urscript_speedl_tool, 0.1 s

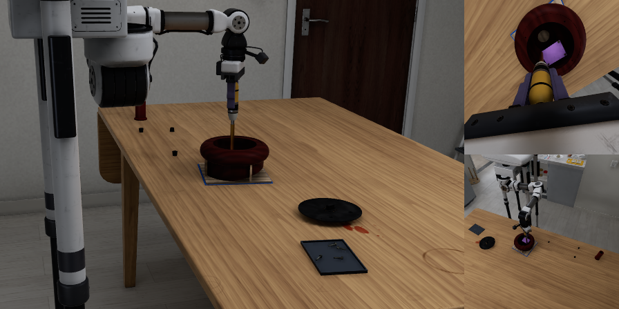R 12 388 1767, 0 100 0, -18 0 -98, 29. Base. Camera 1347, 1 29 96, 100 -3 0

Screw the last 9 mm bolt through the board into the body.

speedl(in_tool([0.000, 0.000, 0.010, 0.00, 0.00, 0.00]), a=5)
rq_move(216)
set_base([0.000, 0.000, 0.00])
